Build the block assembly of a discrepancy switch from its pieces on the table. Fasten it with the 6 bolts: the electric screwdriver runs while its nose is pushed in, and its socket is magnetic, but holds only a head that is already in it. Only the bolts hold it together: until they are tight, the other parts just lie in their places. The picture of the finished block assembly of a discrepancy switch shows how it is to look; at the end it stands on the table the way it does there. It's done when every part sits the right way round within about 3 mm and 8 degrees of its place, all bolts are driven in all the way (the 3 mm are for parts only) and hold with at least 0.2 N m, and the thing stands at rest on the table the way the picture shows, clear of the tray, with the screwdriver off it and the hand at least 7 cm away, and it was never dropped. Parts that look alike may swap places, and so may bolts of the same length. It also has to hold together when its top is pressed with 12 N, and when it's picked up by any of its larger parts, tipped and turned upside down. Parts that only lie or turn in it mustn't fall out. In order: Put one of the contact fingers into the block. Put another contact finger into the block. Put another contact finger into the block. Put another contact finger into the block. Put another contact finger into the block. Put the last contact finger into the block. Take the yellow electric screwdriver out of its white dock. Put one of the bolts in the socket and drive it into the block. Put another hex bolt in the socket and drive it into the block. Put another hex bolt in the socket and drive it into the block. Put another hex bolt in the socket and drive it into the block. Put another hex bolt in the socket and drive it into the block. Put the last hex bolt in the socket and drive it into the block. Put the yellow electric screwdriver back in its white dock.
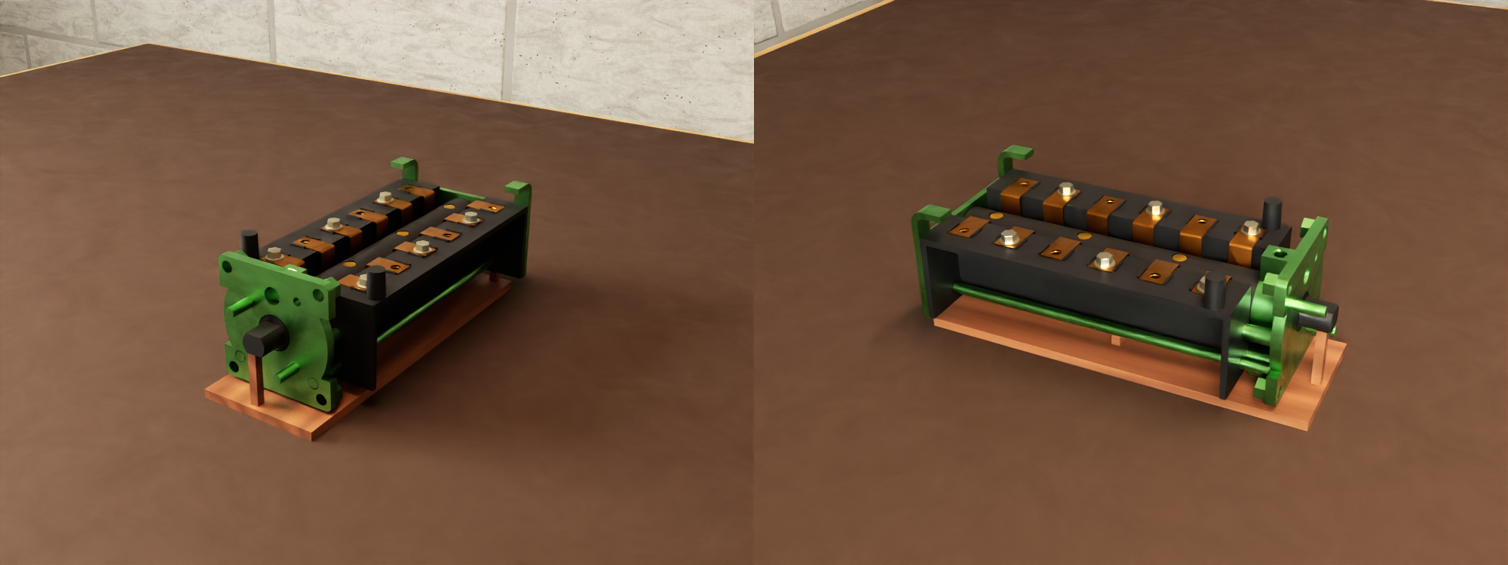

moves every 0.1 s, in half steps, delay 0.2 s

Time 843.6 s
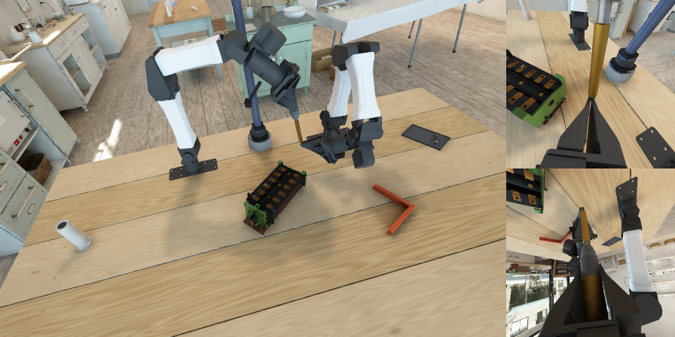C544 R523604420573568497504500600029 L527642423413547519528515595003

R513520494498500516500 L491464495509490516500
R504530494499502518500 L489458496510490518500
R492542492500502520500 L487450495511488521500
R482558493499502527500 L486440493515486524500
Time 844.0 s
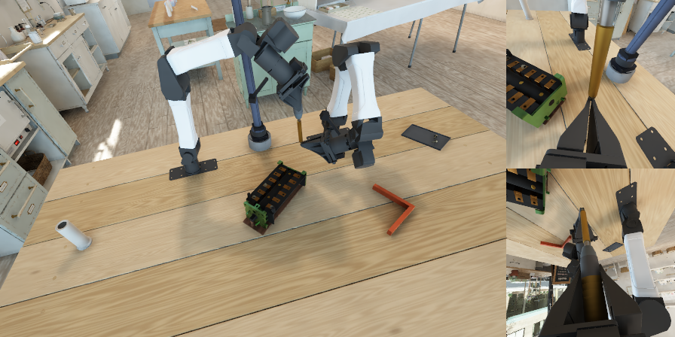C544 R525604419568574498504500600029 L527641422413546519528514595003

R473572492499502533500 L485432491517484530500
L485432491
R474562491499502529500 L486438493515486524500
R489532494499502518500 L491460493509490516500
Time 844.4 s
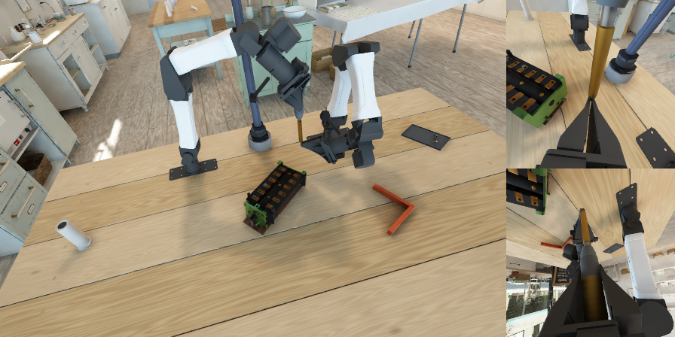C544 R525605419566575497504500600029 L526640422412544518527514595003

R505504496501502508500 L494478496504494509500
R514490496502502504500 L498488496500498504500
R514478498501500497500 L499496498498500501500
R514468498500500491500 L500500500498500501500
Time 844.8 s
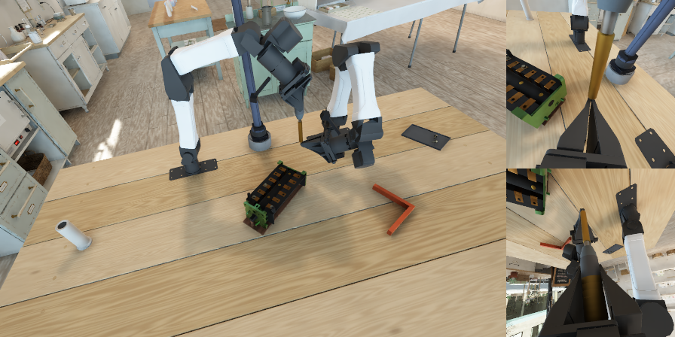C544 R526604419565576498503499600029 L527641422413546519528514595003

R513458501501500487500 L501502497497500499500
R513456501500500485500 L499504498
R513452501 L501504497495502498500
hold
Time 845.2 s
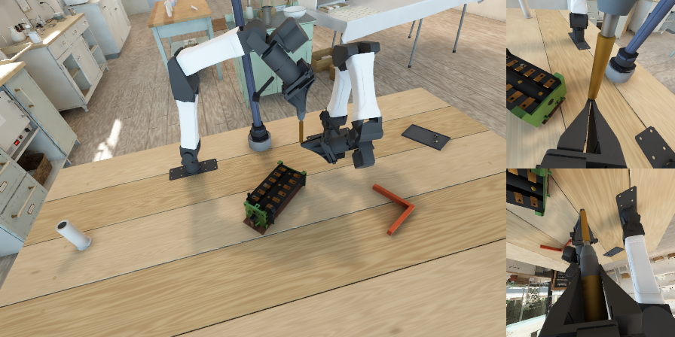C544 R528604420563577499503499600029 L527642423414547519529514595003

R513454499500500480500 L501506497
hold
hold
hold
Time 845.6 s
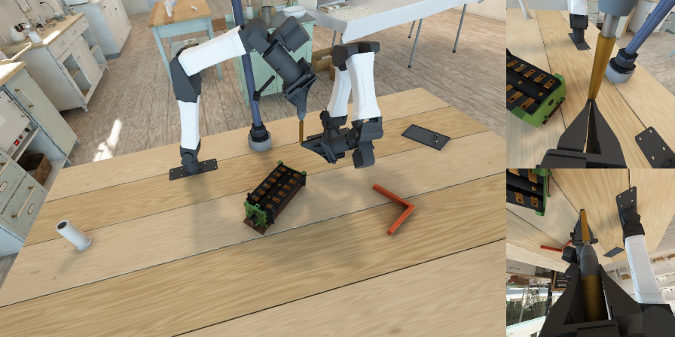C544 R528604419563577499503499600029 L527642423414547519529514595003

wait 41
L502506499497500497515
L501502497499500498513
L499500498500500500500
hold
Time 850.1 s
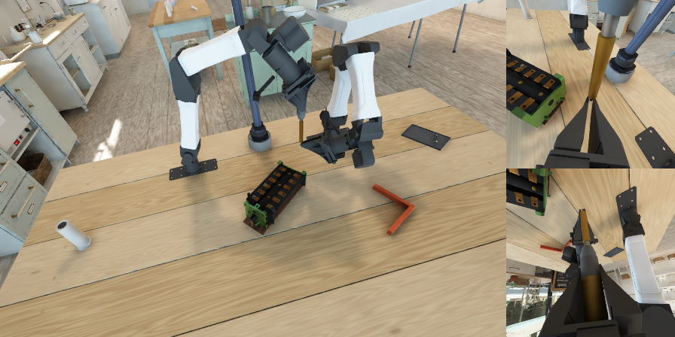C544 R528604419563577499503499600029 L527642423414547519529513595016

R513460501499500483500
R513468501499500487500
R512474497500500489500
R510472493
R506468489500502489500
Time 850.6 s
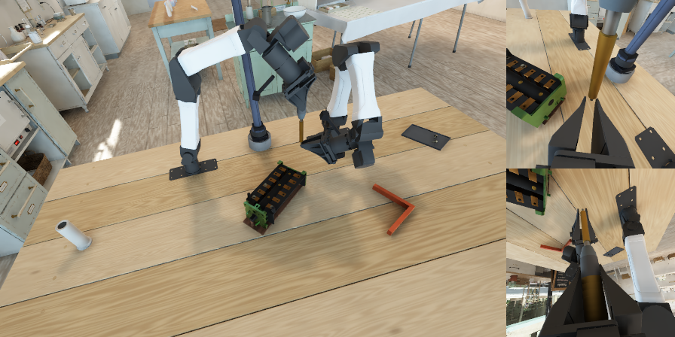C544 R527604419563578499503499600029 L527642423414547519528513595016

R496460471499506487500
R480460454499512487500
R462468432497520488500
R443476420496524486500
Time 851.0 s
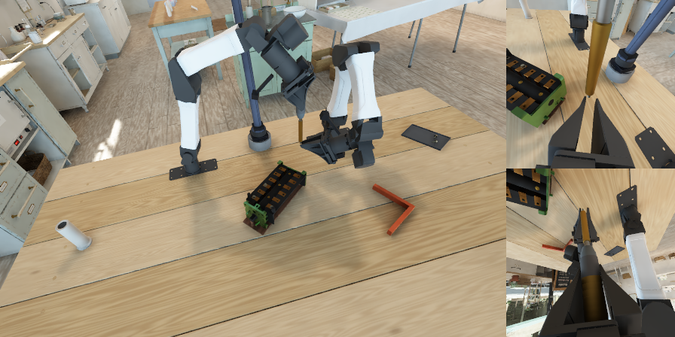C544 R526602416563578497506499600029 L527642423414547519528513595016

R427492412496528486500
R421504414496528486500
R427514427497526488500
R442518447495522489500
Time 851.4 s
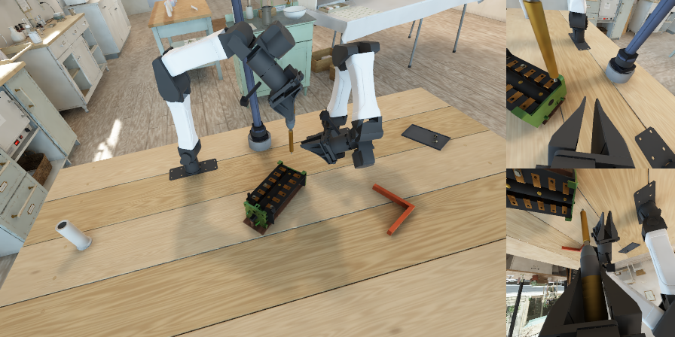C544 R513604402563577487522499598029 L527642423414547519528513595016

R463516466495514489500
R482508479
R499496487
hold
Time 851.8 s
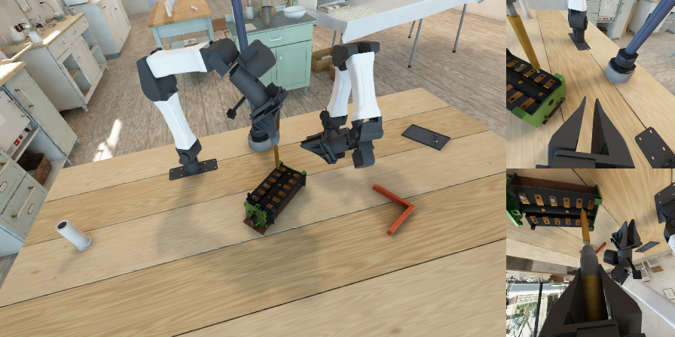C544 R504611395561577481531499595029 L527642423414547519528513595016

hold
hold
hold
hold
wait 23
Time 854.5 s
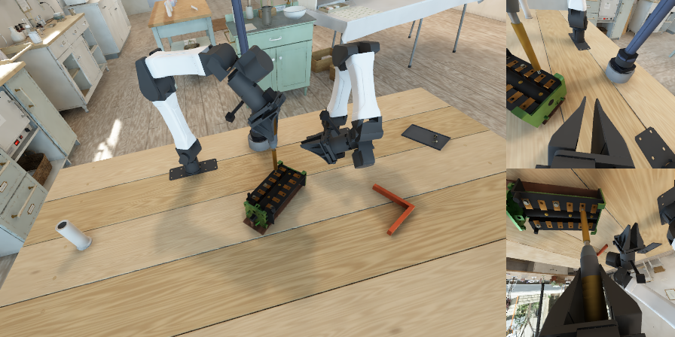C544 R503612395560577481532499595029 L527642423414547519528513595016

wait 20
R513478494
R514484498496498491500
R517490499498498494500
R516494497
R516494497498498494500
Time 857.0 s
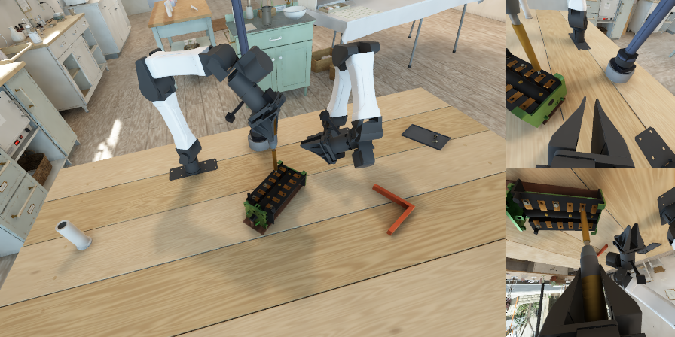C544 R503613395560578481531499595029 L527642423414547519528513595016

hold
hold
hold
hold
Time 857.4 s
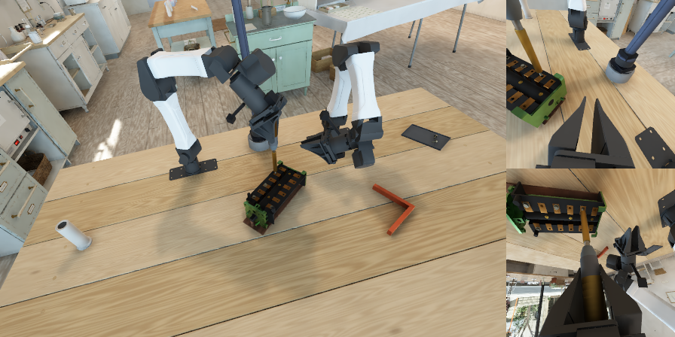C544 R503614395559579482531499595029 L527642423414547519528513595016

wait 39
R516482497
hold
R516482497
hold
hold
hold
hold
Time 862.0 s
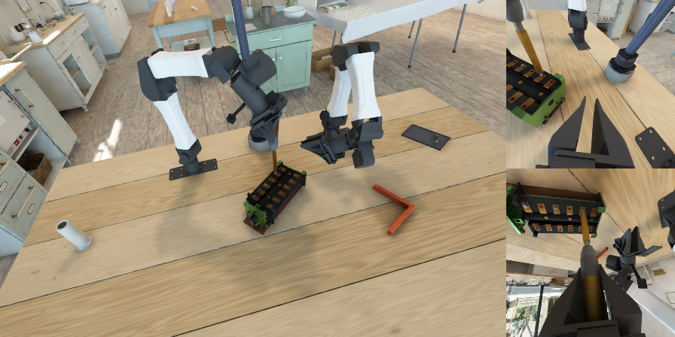C544 R504614396559579482531499595029 L527642423414547519528513595016

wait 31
R515482495
R515484495
R518488496497498493500
R517490495
R519492494498500494500
R517490495
R517490493498500494500
R515490495498500494500
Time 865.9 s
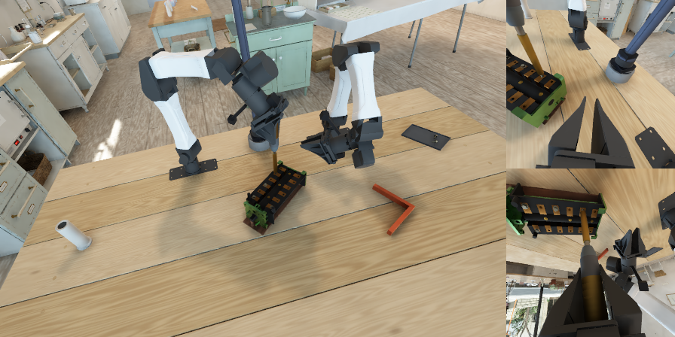C544 R504616395557580482530499595029 L527642423414547519528513595016

R511494495498500496500
R508496494
R508496499498500496500
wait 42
R507496495
R502496495498504494500
R501500497498504496500
R497506499500502500500
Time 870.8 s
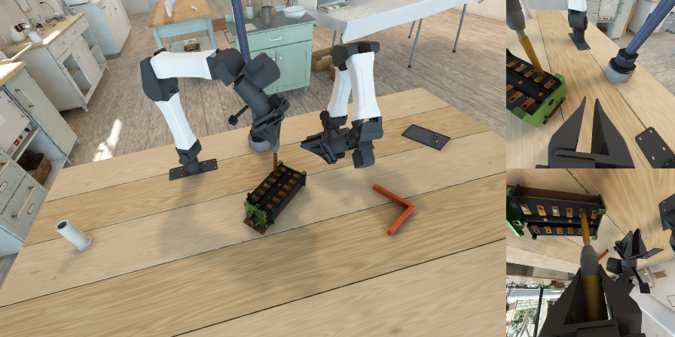C544 R504616395557580482531499595029 L527642423414547519528513595016

R494512501500502504500
R488520503501502508500 L500500500
R483528501503502512500
R481534502502500514500
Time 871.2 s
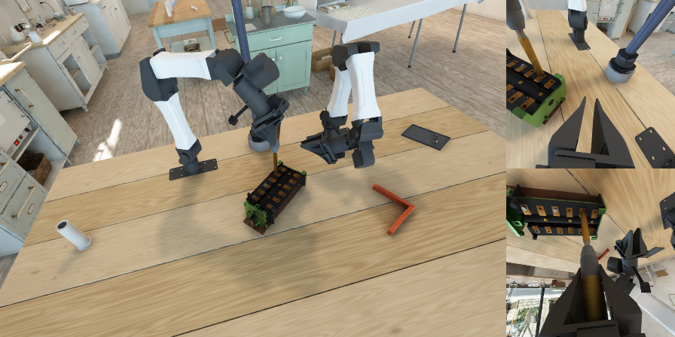C544 R504617395557580481532499595029 L527642423414547519528513595016

R478540501503502516500
R473546499502502519500
R470550500503502523500
R466556502505502526500
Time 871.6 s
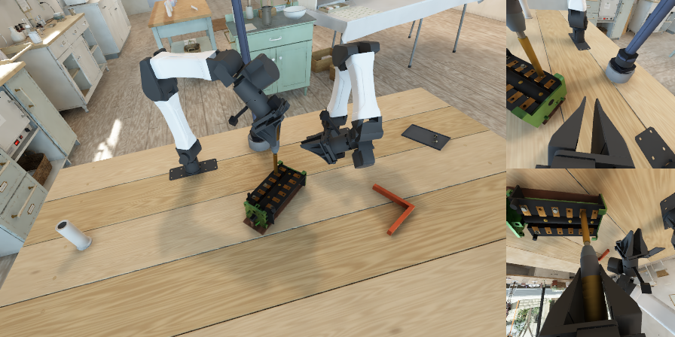C544 R504617395557580481532500595029 L527642423414547519528513595016

R463560505506502528500
R460564504506502530500
R456568504507502532500
R456568508
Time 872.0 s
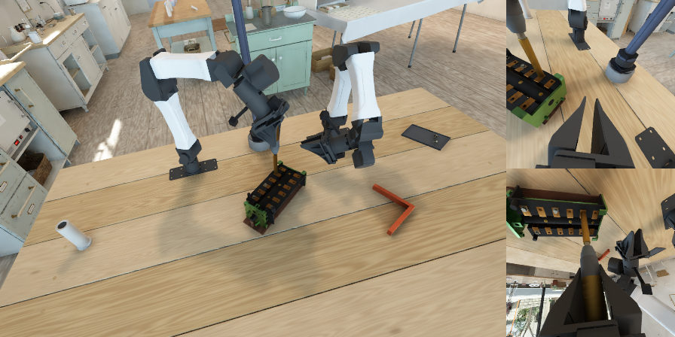C544 R504618395556580481533500595029 L527642423414547519528513595016

R454570509508502534500
R450574511512502536500
R445576515514502537500
R444578522515500539500
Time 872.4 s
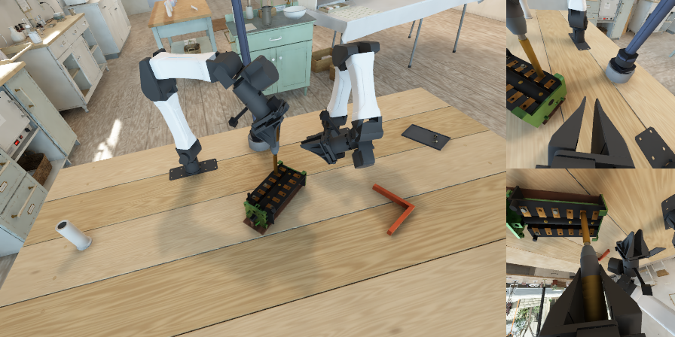C544 R504619395557580481533500595029 L527642423414547519528513595016

R444578522516500541500
R443578520
R443580518
hold
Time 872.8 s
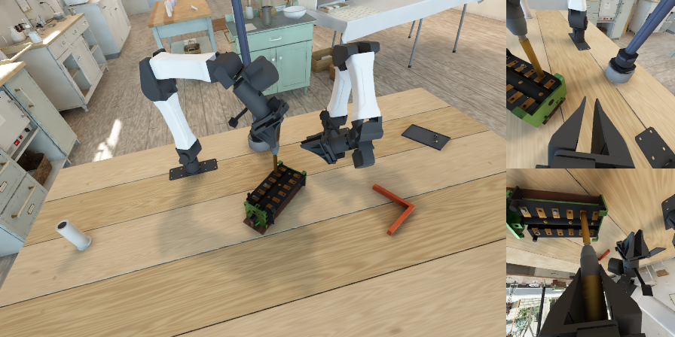C544 R504619395557580481532500595029 L527642423414547519528513595016

R444580522
hold
hold
hold
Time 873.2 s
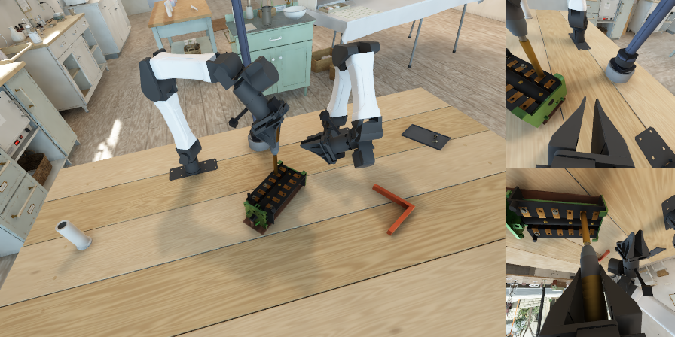C544 R504619395557580481532500595029 L527642423414547519528513595016

hold
hold
hold
hold
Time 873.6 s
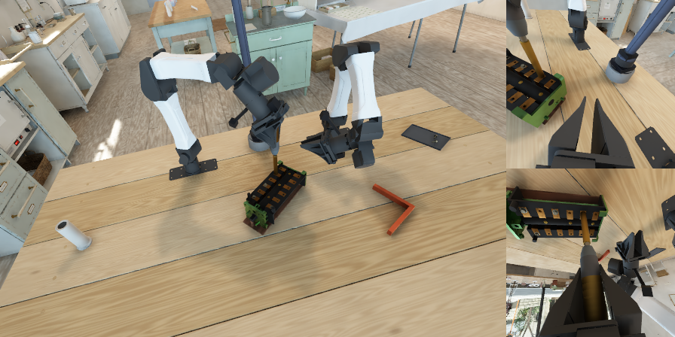C544 R504619395557580481531500595029 L527642423414547519528513595016

hold
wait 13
R451566517514504533500
R466544513510504524500
R478524510506502515500
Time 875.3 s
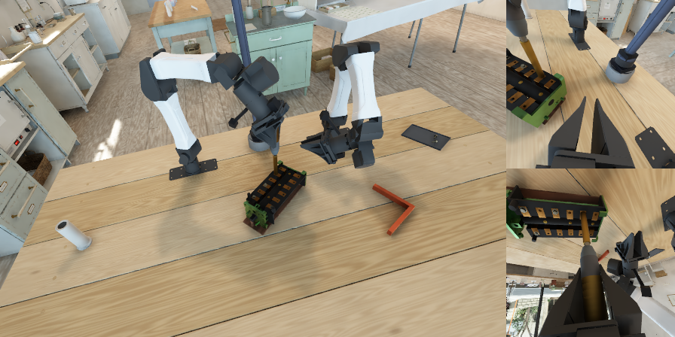C544 R504619395557580481531500595029 L527642423414547519528513595016

R488508503504502509500
R498496501501502502500
R507486495498502496500
R512476493496502491500
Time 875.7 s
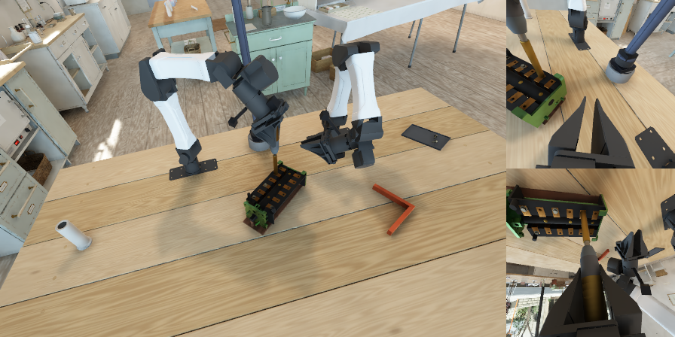C544 R504618395558580481531500595029 L527642423414547519528513595016

R517468493494500487500
R521458489493502483500
R526448491490500478500
R531438486489500474500
R534428483487502471500
R536424482486502469500
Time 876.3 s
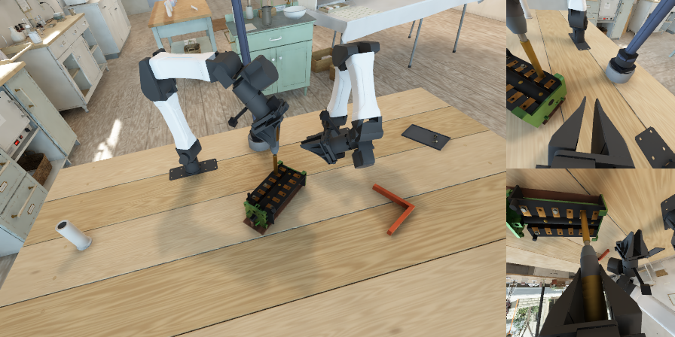C544 R504618395558579481531499595029 L527642423414547519528513595016

R537424484487500471500
R533436486490500476500
R518458492494500487500
R507476497498500496500
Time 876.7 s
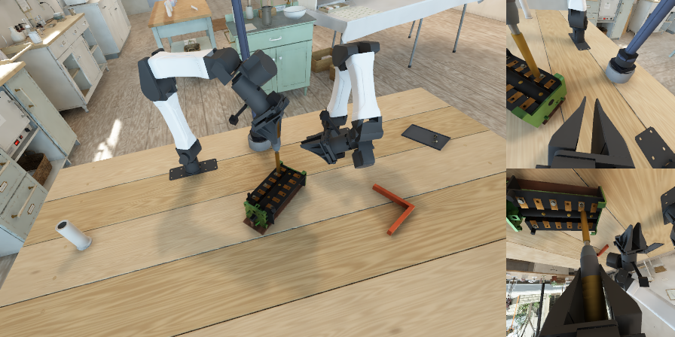C544 R506613394562576479532500595029 L527642423414547519528513595016

R500484500501500502500
R501486502501500502500
hold
R508478494
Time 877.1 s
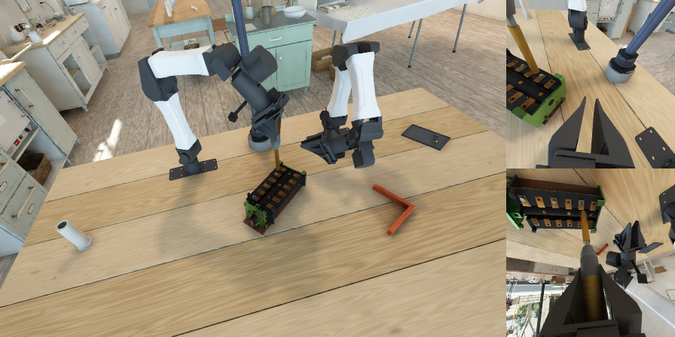C544 R505612395558579481532499595029 L527642423414547519528513595016

hold
hold
R514478496496500491500
hold
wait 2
